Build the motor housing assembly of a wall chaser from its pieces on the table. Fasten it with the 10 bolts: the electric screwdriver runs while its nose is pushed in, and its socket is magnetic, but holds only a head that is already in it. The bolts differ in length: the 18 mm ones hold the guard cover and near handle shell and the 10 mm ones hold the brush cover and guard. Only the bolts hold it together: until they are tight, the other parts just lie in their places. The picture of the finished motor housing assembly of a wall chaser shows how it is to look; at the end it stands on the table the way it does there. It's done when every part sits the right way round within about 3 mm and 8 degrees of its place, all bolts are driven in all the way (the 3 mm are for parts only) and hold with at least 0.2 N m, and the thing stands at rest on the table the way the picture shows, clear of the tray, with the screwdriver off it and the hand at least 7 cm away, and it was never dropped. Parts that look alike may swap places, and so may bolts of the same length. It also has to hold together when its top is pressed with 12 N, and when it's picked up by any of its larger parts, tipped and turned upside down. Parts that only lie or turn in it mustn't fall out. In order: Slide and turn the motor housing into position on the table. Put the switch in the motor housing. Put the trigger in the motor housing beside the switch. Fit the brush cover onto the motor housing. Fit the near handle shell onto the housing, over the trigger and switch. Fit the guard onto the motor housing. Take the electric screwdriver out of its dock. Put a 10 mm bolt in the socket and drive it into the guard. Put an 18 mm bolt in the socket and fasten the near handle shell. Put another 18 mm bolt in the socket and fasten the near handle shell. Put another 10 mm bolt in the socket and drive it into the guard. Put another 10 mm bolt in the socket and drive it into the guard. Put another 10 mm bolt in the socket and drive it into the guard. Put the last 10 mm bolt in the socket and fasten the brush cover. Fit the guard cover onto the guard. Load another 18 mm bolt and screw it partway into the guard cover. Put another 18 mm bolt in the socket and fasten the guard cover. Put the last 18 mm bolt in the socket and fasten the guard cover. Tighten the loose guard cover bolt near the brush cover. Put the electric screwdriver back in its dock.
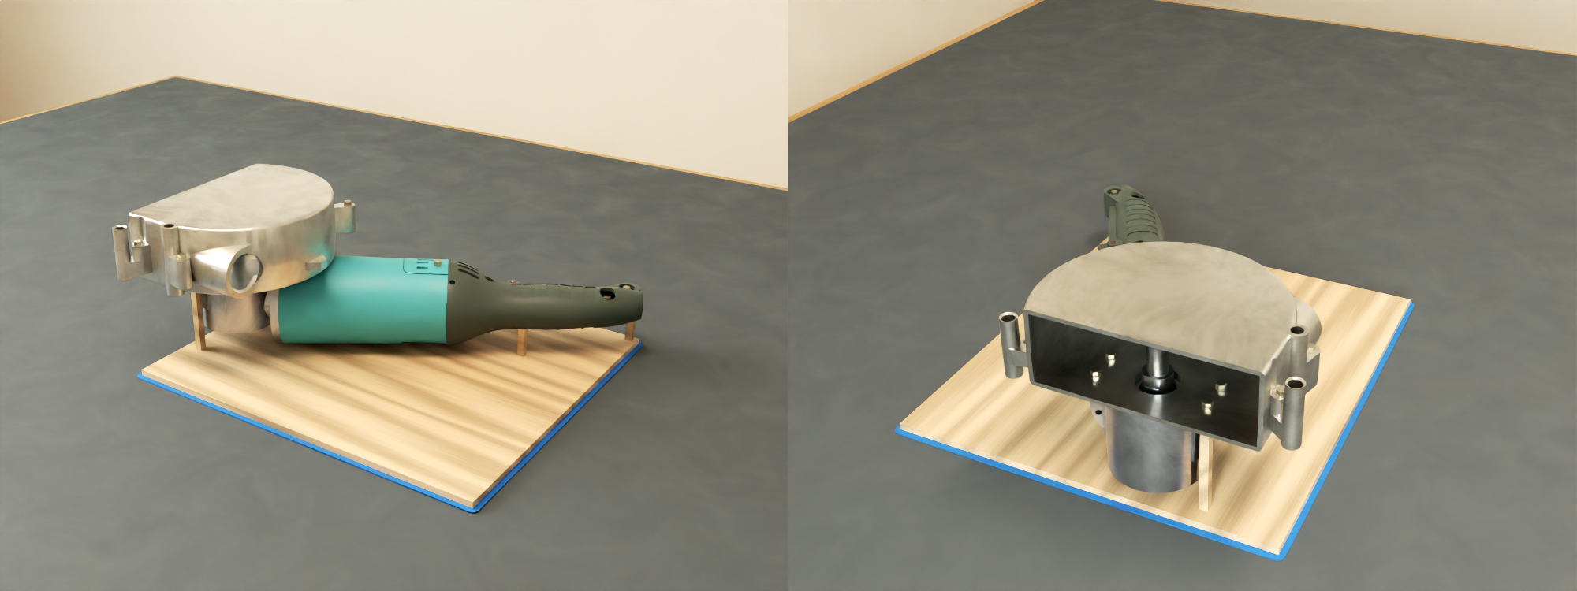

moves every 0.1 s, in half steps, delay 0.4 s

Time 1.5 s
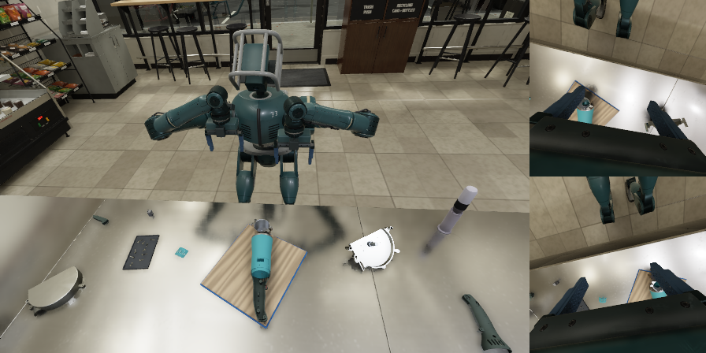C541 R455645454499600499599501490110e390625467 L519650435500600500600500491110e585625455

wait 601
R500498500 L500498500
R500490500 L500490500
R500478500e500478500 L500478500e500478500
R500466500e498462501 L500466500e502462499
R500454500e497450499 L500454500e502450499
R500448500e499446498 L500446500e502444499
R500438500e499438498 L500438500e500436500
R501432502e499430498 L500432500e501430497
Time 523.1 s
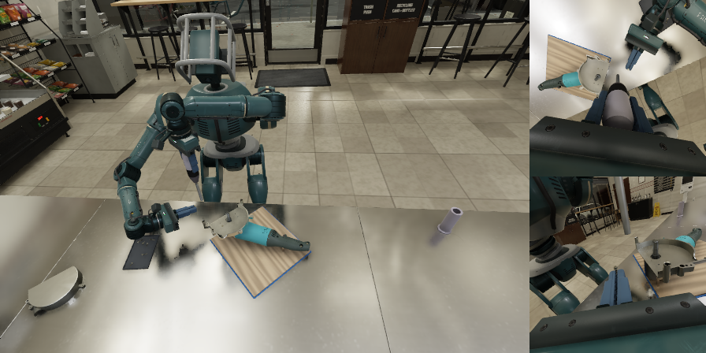C541 R422686415581520555556501417002e345669452 L430633414500600500430500571038e501594438

L496514502
L500506500
R500498500
hold
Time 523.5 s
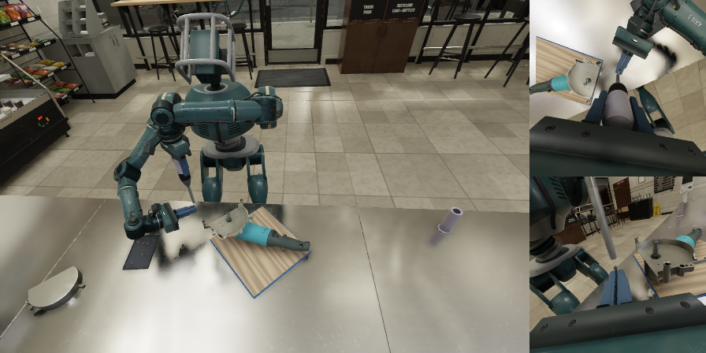C541 R422686415581520555556501417002e345669452 L423639416500600500429500571038e494596438

hold
hold
hold
hold
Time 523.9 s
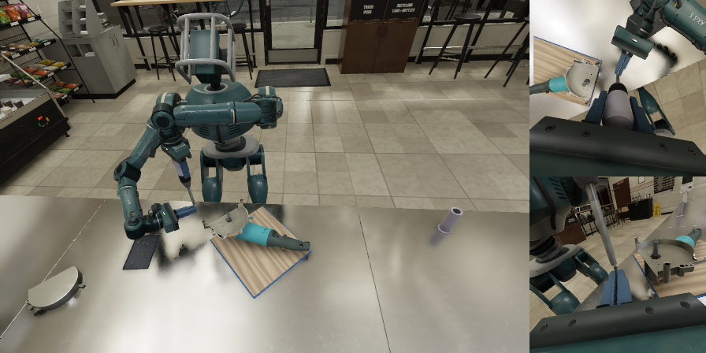C541 R422686415581520555556501417002e345669452 L423640416499600500429500571038e494597437

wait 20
L502500499
L502502499
L500504500
hold
L500502500
L500504500
hold
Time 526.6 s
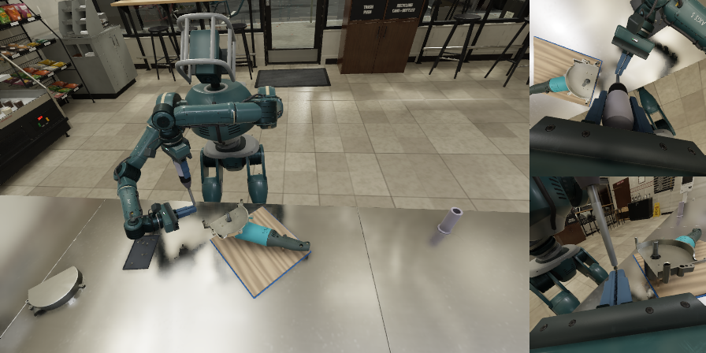C541 R422685415581520555556501417002e345669452 L423641416499600500429500571038e494597437

hold
L501498502
hold
L500498500
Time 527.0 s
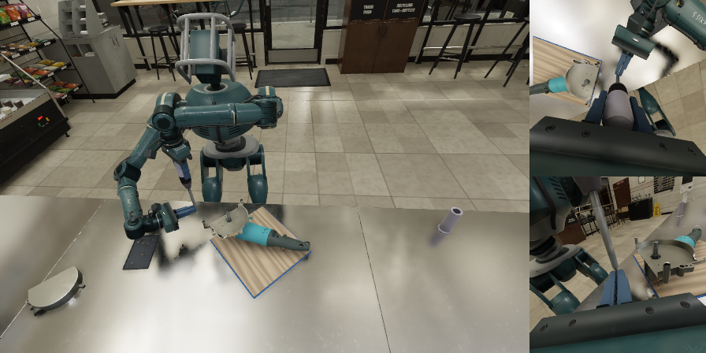C541 R422686415581520555556501417002e345669452 L423642416499600500429500571038e494598437

hold
hold
hold
hold
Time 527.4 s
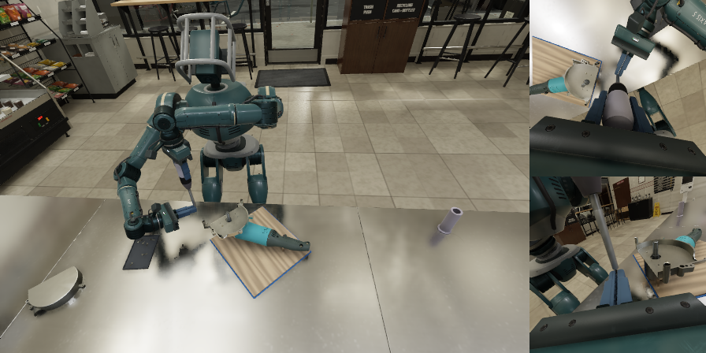C541 R422686415581520555556501417002e345669452 L423642416499600500429500571038e495598437

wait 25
R500502500500500500514
R500502500500500500510
hold
hold
R497498499
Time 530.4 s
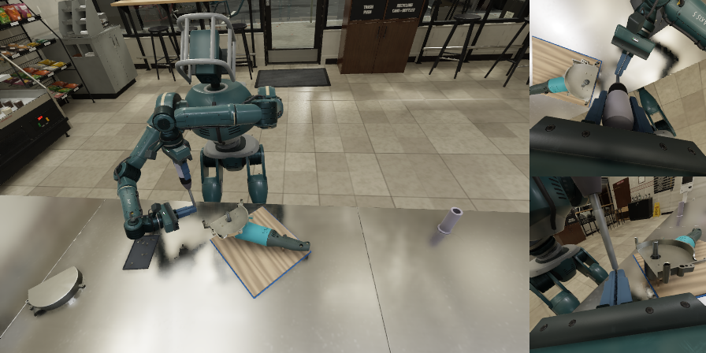C541 R422685415581520555556501417002e345669452 L423642416499600500429500571038e494598437

R494498496
R484496490 L500496500
R473492484 L500492500
R465490476494500501500 L500486500
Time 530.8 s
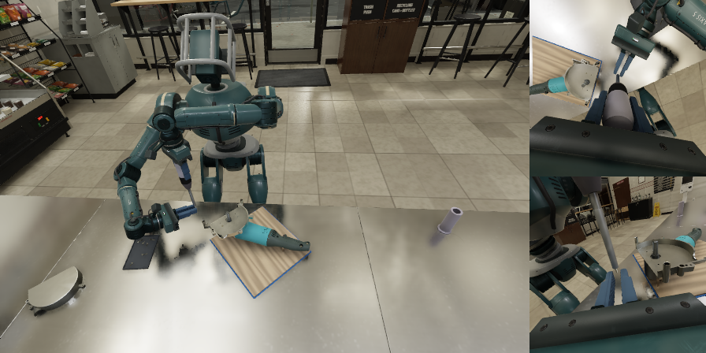C541 R422686415581520555556501417012e345669452 L423642416499600500429500571038e494598437

R456492472484498503500 L504480500
R451494470471496509500 L511474499
R446498468454494515500 L522468499
R444502469442492518500 L536470501
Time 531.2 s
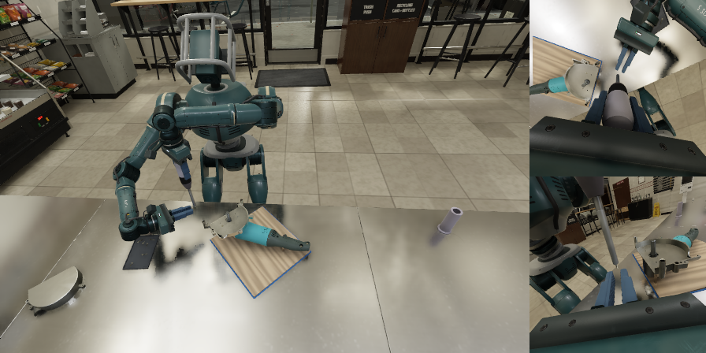C541 R418685412581521555556501417012e345668452 L423642415499600500429500571038e494598437

R441504468434486519500 L555478499
R439508468431482523500 L571486501
R438512469431478527500 L584496501
R439514473436474529500 L589508501
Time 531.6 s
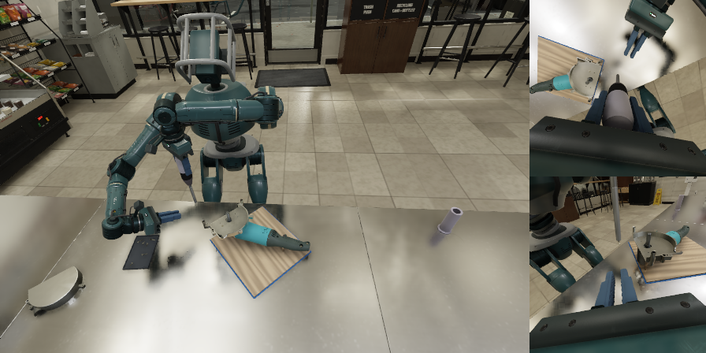C541 R408684406577540550559484421012e343663450 L426636415499600500429500571038e496596438

R437518474440472532500 L590522499
R438522476443468535504 L582532496
R438526480445466538500 L566540496
R440530484448464539500 L549542497
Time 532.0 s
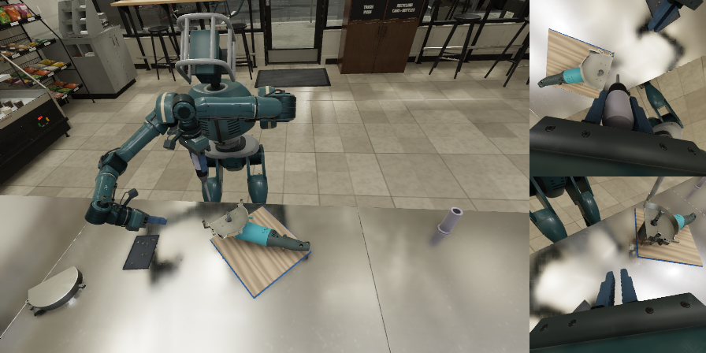C541 R395686399561572532574462445012e336656451 L441635416499600500429500571038e509595438

R443538486453462541497 L530544499
R450544488460464543500 L516540501
R461548492468470537500 L507534501
R472552495478478528500 L503522501
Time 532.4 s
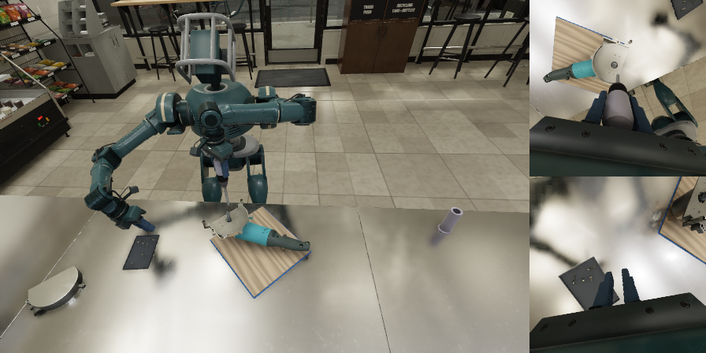C541 R382690394535593508593467480016e331651455 L457642415499600500429500571038e526600440

R484554499486486517500 L500512500
R493550499493492510500 L499504498
R496542502
R498530501 L500498500
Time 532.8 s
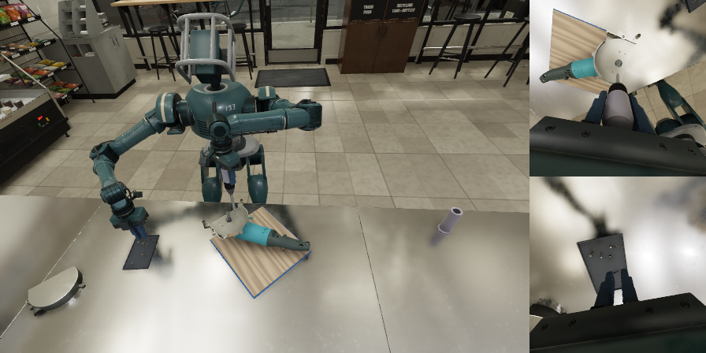C541 R372699391508599487599493510013e326650461 L461651415499600500429500571038e531605440

R501520502
R502510499
hold
hold
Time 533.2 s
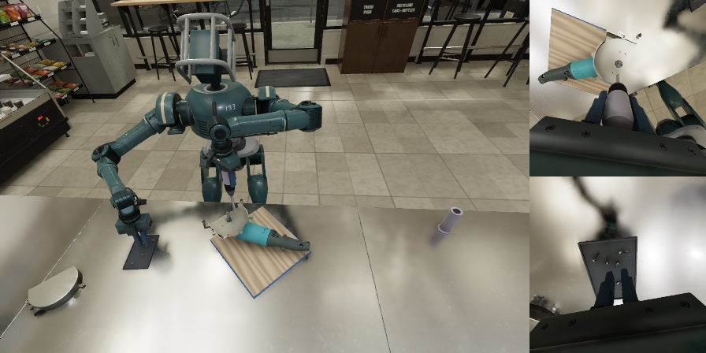C541 R370709391503598483599500515013e326653462 L461652415499600500429500571038e531606440

hold
hold
hold
hold
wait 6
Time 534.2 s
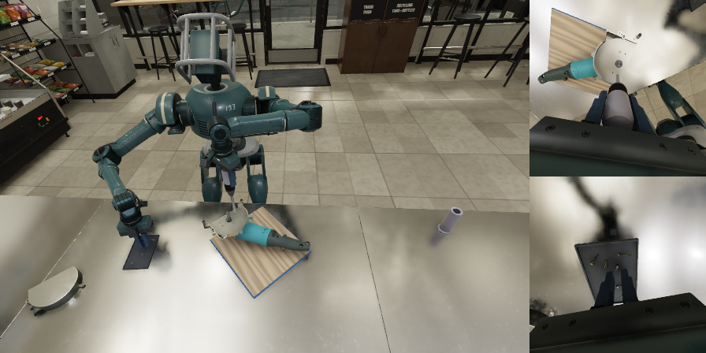C541 R371711391503598483599500515013e326654462 L461652415499600500429500571038e531606440

hold
hold
hold
hold
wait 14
